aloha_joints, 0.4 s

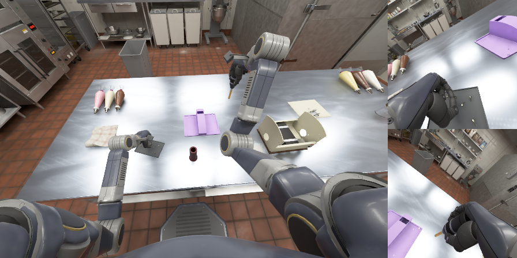R joints -7 59 17 88 -9 -100 -13, 619 -227 330, 14 0 -99, 99 0 14, 27, tips 15 28 123, 24 69 125, 6 71 125, -10 43 56, -21 42 51. L joints 60 13 -59 95 20 -65 5, 500 212 23, -1 -19 -98, -100 -2 1, 0, tips 18 -38 106, 19 -51 108, 7 -44 64, -10 -42 57, -22 -41 52. Torso joints 580. Base. Camera 107 -5 672, 59 -4 -80, -7 -100 0
[1.052, 0.235, -1.034, 1.655, 0.345, -1.130, 0.082, 0.00, 0.018, -0.038, 0.106, 0.019, -0.051, 0.108, 0.007, -0.044, 0.064, -0.010, -0.042, 0.057, -0.022, -0.041, 0.052, -0.129, 1.026, 0.299, 1.539, -0.158, -1.738, -0.228, 0.28, 0.015, 0.028, 0.123, 0.024, 0.069, 0.125, 0.006, 0.071, 0.125, -0.010, 0.043, 0.056, -0.021, 0.042, 0.051, 0.580, 0.000, 0.000, 0.000]

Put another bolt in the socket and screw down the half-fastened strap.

[1.133, 0.167, -1.002, 1.643, 0.331, -1.104, -0.010, 0.00, 0.019, -0.041, 0.105, 0.020, -0.047, 0.105, 0.007, -0.044, 0.065, -0.010, -0.042, 0.057, -0.021, -0.041, 0.052, -0.129, 1.028, 0.298, 1.539, -0.159, -1.739, -0.228, 0.13, 0.017, 0.058, 0.111, 0.021, 0.055, 0.121, 0.006, 0.054, 0.118, -0.011, 0.043, 0.056, -0.021, 0.041, 0.051, 0.580, 0.000, 0.000, 0.000]
